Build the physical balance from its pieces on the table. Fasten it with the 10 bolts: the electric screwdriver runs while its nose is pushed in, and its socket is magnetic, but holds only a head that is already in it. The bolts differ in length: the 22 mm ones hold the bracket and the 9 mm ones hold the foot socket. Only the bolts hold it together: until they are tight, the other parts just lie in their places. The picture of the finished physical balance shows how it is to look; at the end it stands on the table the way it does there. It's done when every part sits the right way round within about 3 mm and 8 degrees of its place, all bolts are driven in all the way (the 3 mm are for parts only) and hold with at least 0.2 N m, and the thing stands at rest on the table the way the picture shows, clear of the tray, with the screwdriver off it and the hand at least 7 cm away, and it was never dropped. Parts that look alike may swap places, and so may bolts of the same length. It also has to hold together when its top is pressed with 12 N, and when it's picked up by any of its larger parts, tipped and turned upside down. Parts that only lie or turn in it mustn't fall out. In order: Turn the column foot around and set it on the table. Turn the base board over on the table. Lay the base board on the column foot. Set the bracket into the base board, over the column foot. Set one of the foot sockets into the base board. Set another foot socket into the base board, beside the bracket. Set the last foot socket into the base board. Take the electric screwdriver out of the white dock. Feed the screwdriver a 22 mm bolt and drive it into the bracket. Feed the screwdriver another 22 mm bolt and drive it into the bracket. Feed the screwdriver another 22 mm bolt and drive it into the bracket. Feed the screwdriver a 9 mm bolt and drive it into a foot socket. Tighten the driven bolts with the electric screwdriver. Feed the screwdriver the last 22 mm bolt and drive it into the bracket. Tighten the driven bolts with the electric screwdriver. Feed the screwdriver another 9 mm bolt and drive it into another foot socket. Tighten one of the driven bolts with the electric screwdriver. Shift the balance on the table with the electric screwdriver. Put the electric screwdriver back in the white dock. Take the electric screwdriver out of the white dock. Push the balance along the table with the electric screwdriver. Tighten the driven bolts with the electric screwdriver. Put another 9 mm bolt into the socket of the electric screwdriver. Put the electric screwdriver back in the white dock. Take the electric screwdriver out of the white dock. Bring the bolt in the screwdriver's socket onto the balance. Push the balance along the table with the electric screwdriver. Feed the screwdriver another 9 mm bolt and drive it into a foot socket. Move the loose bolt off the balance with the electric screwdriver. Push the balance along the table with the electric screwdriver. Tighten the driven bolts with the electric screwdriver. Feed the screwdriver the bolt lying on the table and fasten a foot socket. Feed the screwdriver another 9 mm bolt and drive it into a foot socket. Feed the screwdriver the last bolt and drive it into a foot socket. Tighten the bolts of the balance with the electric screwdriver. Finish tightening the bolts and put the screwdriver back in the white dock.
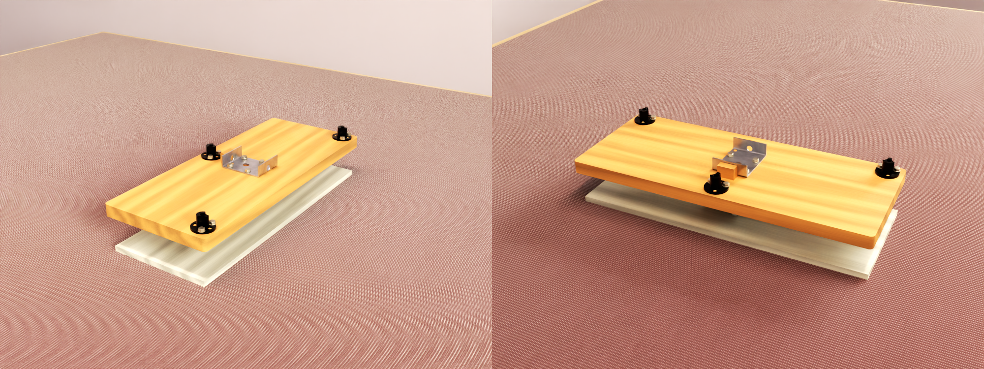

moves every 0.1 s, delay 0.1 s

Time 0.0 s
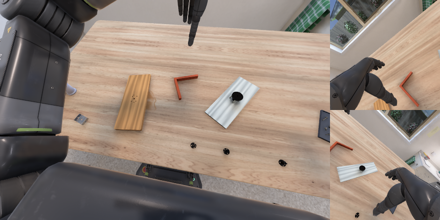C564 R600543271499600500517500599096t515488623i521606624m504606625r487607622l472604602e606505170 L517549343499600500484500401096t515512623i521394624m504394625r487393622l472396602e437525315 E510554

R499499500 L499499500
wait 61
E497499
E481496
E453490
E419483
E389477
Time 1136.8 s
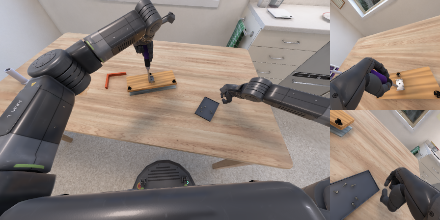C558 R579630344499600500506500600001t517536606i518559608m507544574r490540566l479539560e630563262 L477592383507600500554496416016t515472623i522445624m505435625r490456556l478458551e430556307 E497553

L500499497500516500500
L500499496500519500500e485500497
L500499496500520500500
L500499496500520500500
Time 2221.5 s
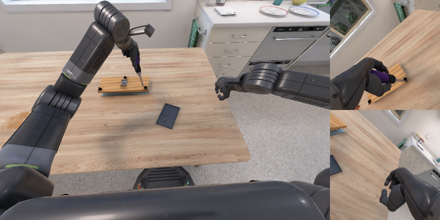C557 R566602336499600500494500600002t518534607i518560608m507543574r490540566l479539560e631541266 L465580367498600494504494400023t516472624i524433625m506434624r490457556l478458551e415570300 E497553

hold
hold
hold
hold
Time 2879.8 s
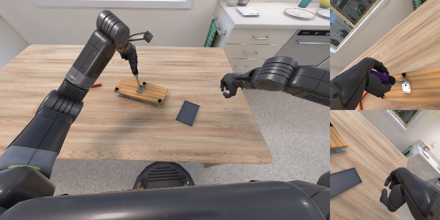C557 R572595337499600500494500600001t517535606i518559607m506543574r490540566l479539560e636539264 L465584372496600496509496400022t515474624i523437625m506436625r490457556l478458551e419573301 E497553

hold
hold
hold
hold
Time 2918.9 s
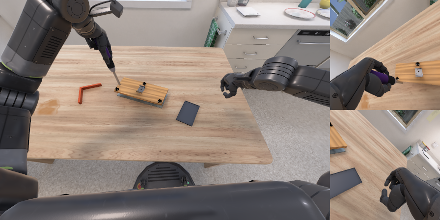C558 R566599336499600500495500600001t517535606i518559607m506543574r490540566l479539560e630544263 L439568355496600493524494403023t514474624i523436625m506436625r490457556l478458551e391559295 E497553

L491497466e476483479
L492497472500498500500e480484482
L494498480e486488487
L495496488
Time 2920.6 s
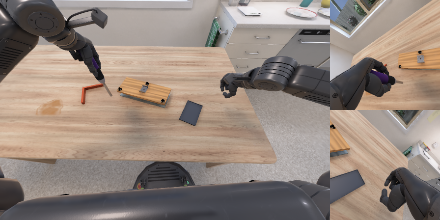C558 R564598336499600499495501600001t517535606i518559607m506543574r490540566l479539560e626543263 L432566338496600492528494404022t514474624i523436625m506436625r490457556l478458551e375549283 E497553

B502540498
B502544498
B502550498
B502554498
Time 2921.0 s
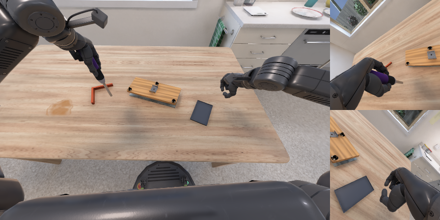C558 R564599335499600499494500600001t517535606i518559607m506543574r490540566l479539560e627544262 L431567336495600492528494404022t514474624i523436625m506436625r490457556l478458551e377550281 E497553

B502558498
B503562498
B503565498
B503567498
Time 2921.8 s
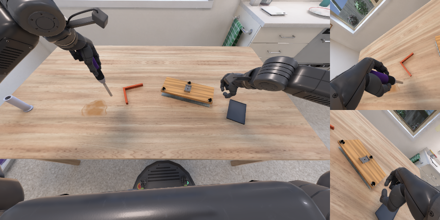C558 R567599335500600499495500600001t517535606i518559607m506543574r490540566l479539560e630544261 L434566336496600492528494404022t514474624i523436625m506436625r490457556l478458551e380550282 E497553

B503573497
B503571497
B504571497
B503569498
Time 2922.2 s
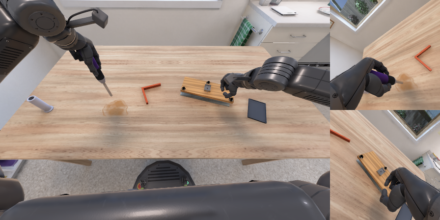C558 R561594334500600500494500600001t517535606i518559607m506543574r490540566l479539560e622539262 L429562335496600492529494404022t514474624i523436625m506436625r490457556l478458551e371545280 E497553

Lt500476492 B503567498
B503564498
B503562497
B502558498
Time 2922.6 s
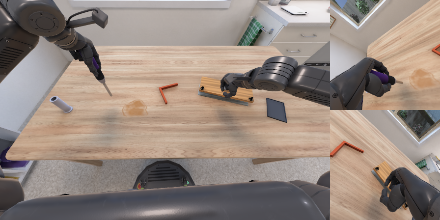C557 R562598337500600500494500600001t517535606i518559607m506543574r490540566l479539560e623543264 L430566338496600492528494404022t514474624i523436625m506435625r490457556l478458551e372549283 E497553

B502554498
B502549498
B502545498
B502540499
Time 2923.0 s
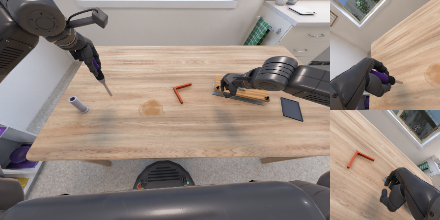C558 R565599340500600500494500600001t517535606i518559607m506543574r490540566l479539560e629544267 L432567340496600492528494404022t514474624i523436625m506435625r490457556l478458551e379550285 E497553

B502535499
B501529499
B501524499
B501518499
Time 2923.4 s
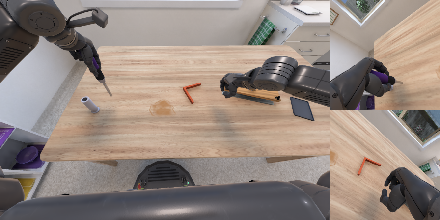C558 R567600331500600499495501600001t517535606i518559607m506543574r490540566l479539560e631545258 L435568333496600492527494404022t514474624i523436625m506435625r490457556l478458551e381551279 E497553

B501511499
B500505500
hold
hold
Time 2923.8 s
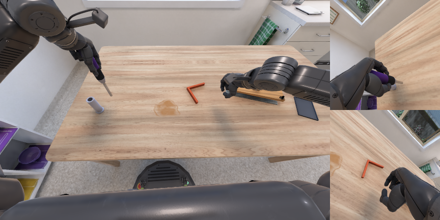C558 R574601339500600499495501600001t517535606i518559607m506543574r490540566l479539560e638546266 L442569340496600492528494404022t514474624i523436625m506435625r490457556l478458551e388552285 E497553

hold
hold
hold
hold
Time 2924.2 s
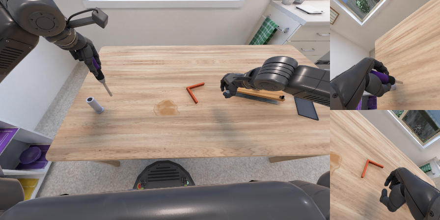C558 R573601339500600499495500600001t517535606i518559607m506543574r490540566l479539560e637546266 L441568340496600492528494404022t514474624i523436625m506435625r490457556l478458551e387552285 E497553

hold
hold
Lt501476492
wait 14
L497498499500499500500
L493498499500498500500e495495494
L485500499500497500500e490491488
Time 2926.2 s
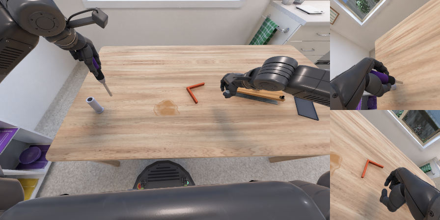C558 R574601339500600499495500600001t517535606i518559607m506543574r490540566l479539560e637546266 L441568340496600492528494404022t514474624i523436625m506435625r490457556l478458551e387552285 E497553

L477501499501495500500e486489482
L468503500500492500500e484492477
Re500498500 L460502500501490500500
L456504500500489500500e484500475
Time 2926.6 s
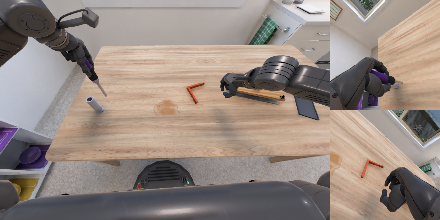C558 R574600339500600499495501600001t517535606i518559607m506543574r490540566l479539560e637545265 L433569340496600492535494407022t514474624i523436625m506435625r490457556l478458551e382548279 E497553

L455506501500490500500
L461501503501491500500
L468504501500492500500
L478502500500494500500
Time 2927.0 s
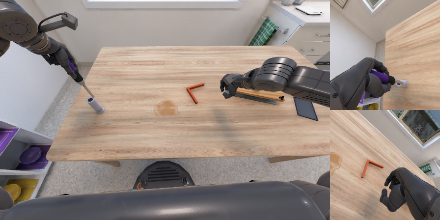C557 R574601339500600500495500600001t517535606i518559607m506543574r490540566l479539560e638546266 L414573342498600492549494413022t514474624i523436625m506435625r490457556l478458551e376550269 E497553

L487500500500496501500
L494499499
hold
L500498499
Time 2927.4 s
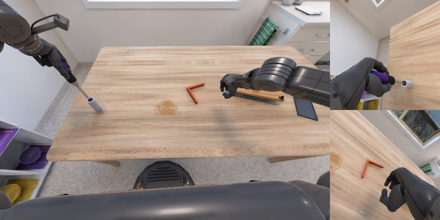C557 R574601339500600500495500600001t517535606i518559607m506543574r490540566l479539560e638546266 L409574342498600492553494416022t514474624i523436625m506435625r490457556l478458551e375550267 E497553

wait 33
Lt502475492
hold
hold
hold
hold
hold
hold
hold
hold
hold
hold
hold
hold
L501499499
L501502499m500511495
L501506499501500499500
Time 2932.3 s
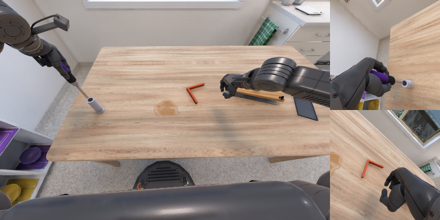C557 R574601339500600500495500600001t517535606i518559607m506543574r490540566l479539560e638546266 L409574342497600492553494416022t514474624i523436625m506436625r490457556l478458551e375550267 E497553

L500509498
L500512498
L501514499
L501516499
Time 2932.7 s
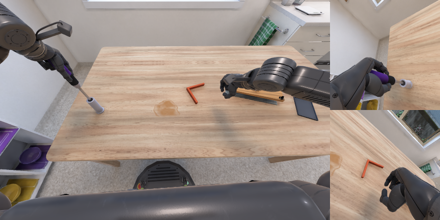C557 R574601339500600500495500600001t517535606i518559607m506543574r490540566l479539560e638546266 L409578341498600492553494415023t514474624i523436625m506435625r490457556l478458551e374552266 E497553

L501517499
L500517499
L500518499
L500518498
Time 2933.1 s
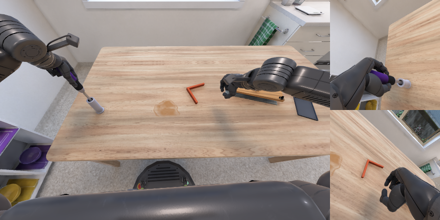C557 R574601339500600500495500600001t517535606i518559607m506543574r490540566l479539560e638546266 L409585341498600492553494415023t514474624i523436625m506435625r490457556l478458551e374554264 E497553

L501518499
L501517499
L500515500
L499511499
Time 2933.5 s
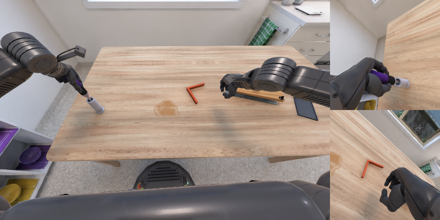C557 R574601339500600500495500600001t517535606i518559607m506543574r490540566l479539560e638546266 L410593341498600492553494415022t514474624i523436625m506435625r490457556l478458551e374557263 E497553

L500507499
L500502499
hold
hold
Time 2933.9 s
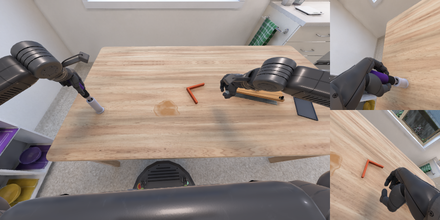C557 R574601339500600500495500600001t517535606i518559607m506543574r490540566l479539560e638546266 L409597341498600492553494415022t514474624i523436625m506435625r490457556l478458551e373558263 E497553

hold
hold
hold
hold
Lm500511496
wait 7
L500499499
L499500500
L499501500
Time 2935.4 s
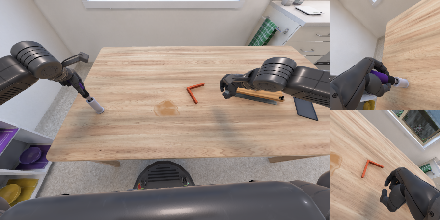C557 R574601339500600500495500600001t517535606i518559607m506543574r490540566l479539560e638546266 L409597341498600492553494415023t515474624i523436625m507435625r490457556l478458551e373558263 E497553

L499502499
L500503499
L501503499e499498500
L501502499
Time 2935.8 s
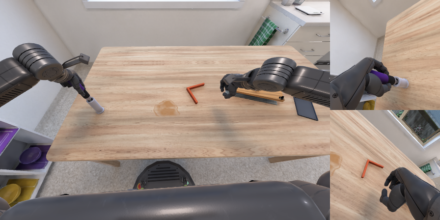C557 R574601339500600500495500600001t517535606i518559607m506543574r490540566l479539560e638546266 L409599341498600492553494415023t515474624i523436625m507435625r490457556l478458551e373558262 E497553

L500501499
L500500499
hold
hold
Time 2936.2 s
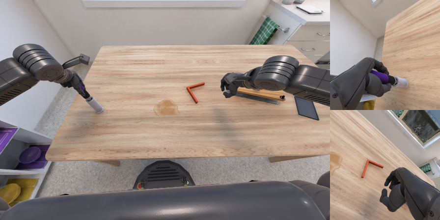C558 R574600339500600500495500600001t517535606i518559607m506543574r490540566l479539560e638546265 L409599341498600492553495415023t515474624i523436625m507435625r490457556l478458551e373557262 E497553

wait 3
L501499500
hold
L501500500
L500501499
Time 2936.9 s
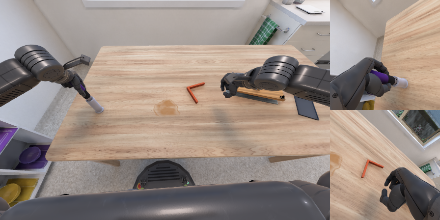C558 R574600339500600500495500600001t517535606i518559607m506543574r490540566l479539560e638546266 L409600341498600492553495415023t515474624i523436625m507435625r490457556l478458551e373557262 E497553

L500501499
L500501499
L500501499
L500502499
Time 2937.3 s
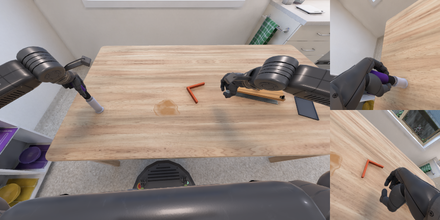C558 R574600339500600500495500600001t517535606i518559607m506543574r490540566l479539560e638546265 L409601341498600492553494415023t515474624i523436625m507435625r490457556l478458551e373557262 E497553

L499502499
L499502499
L500498500
L500498500
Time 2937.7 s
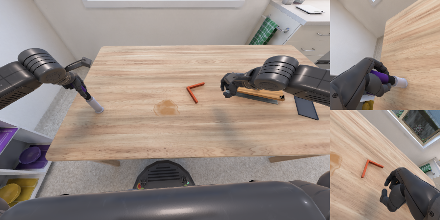C558 R574600339500600500495500600001t517535606i518559607m506543574r490540566l479539560e637546266 L409602341498600493553495415023t515474624i523436625m507435625r490457556l478458551e373558262 E497553

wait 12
Lt501476492i499509497
L499499499t500488497i499504499m500505498
Lt500501500i499500500m500500501
Li500499500m500499500
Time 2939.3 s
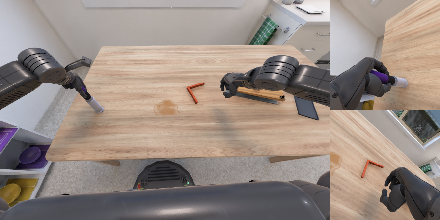C558 R574600339500600500495500600001t517535606i518559607m506543574r490540566l479539560e638546266 L409602341498600493553495415024t515475624i523436625m507435626r490457556l478458551e373558262 E497553

Lt500501500i500498500m500498500
Lt500501500i500498500m500498500
Lt500502500i500497500m500496500
Lt500508499i500491500m500490499r500502504l500501501
Lt500510499i500490500m500490499r500501505l501502505
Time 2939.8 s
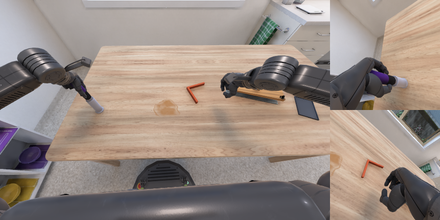C558 R574600339500600500495500600001t517535606i518559607m506543574r490540566l479539560e638546266 L409602341498600492553495415035t515480624i523430625m507429625r490458557l478459551e373558262 E497553

Lt500509500m499493500r501503507l500501504
Lr500501509l501502504
L500499500r500501507l501502503
L500498500t499500500r500500506l501501503
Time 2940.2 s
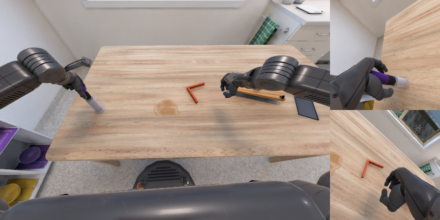C558 R574600339500600500495500600001t517535606i518559607m506543574r490540566l479539560e638546266 L409601341498600492553495415050t515488624i523423625m506422625r490460566l479461556e373558262 E497553

L500494499t499498500r500500501
L500489499r500500499
L501482499t500497501r500500498l500500501
L501476500t501497500r500500498
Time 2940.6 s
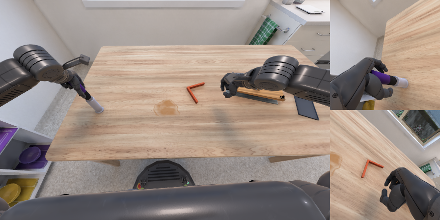C558 R574600339500600500495500600001t517535606i518559607m506543574r490540566l479539560e638546266 L409598341498600493553495415049t514487624i523423625m506422625r490460568l479461559e373557262 E497553

L501471500
L500468499t500498500
L499468498t500499500
L500469499
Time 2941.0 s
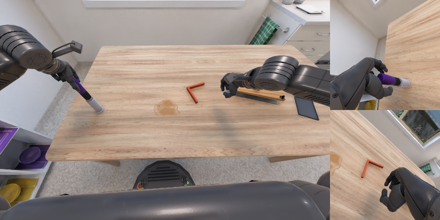C558 R574600339500600500495500600001t517535606i518559607m506543574r490540566l479539560e638546266 L409587341498600493553495415046t515484624i523423625m506422625r490460567l479461559e373555263 E497553

L500470500
L500470500
L500474500
L500481500
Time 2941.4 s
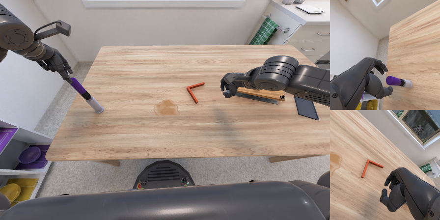C558 R574600339500600500495500600001t517535606i518559607m506543574r490540566l479539560e638546266 L409574341498600493553495415046t515484624i523423625m506422625r490460567l479461559e375551266 E497553

L501490500
hold
L500498499
hold
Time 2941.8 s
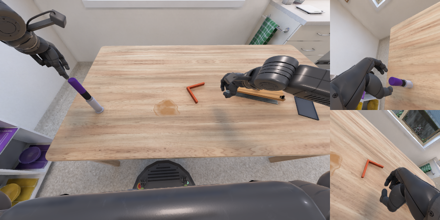C558 R574600339500600500495500600001t517535606i518559607m506543574r490540566l479539560e638546266 L409572341498600492553494415046t515484624i523423625m506422625r490460567l479461559e375550267 E497553

hold
hold
hold
hold
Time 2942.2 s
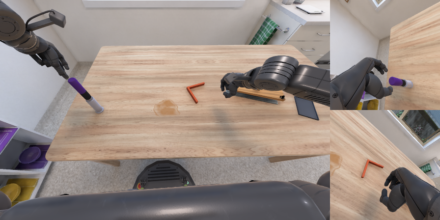C558 R574600339500600500495500600001t517535606i518559607m506543574r490540566l479539560e638546266 L409572341498600492553494415046t515484624i523423625m506422625r490460567l479461559e375550267 E497553

hold
hold
hold
hold
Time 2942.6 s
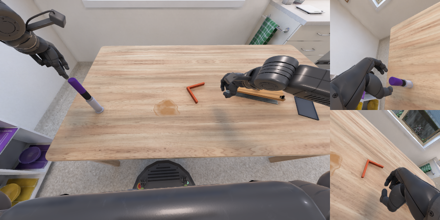C558 R574600339500600500495500600001t517535606i518559607m506543574r490540566l479539560e638546266 L409572341498600492553494415046t515484624i523423625m506422625r490460567l479461559e375550267 E497553

done
